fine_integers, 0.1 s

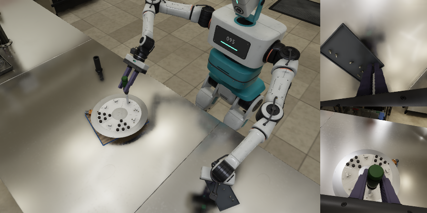R 619 -254 181, 70 10 -70, 14 -99 0, 30. L 565 347 18, -22 -17 -96, 60 -80 0, 6. Base. Camera 1029 515 1025, -43 -49 -76, -77 64 1
61917,-25357,18052,-28428,-2076,-11893,3004,56460,34742,1785,28683,9617,-4067,617,0,0,0

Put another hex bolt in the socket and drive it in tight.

61965,-25407,17564,-28449,-2062,-11846,34,56532,34690,1684,28669,9608,-4088,0,0,6,-2
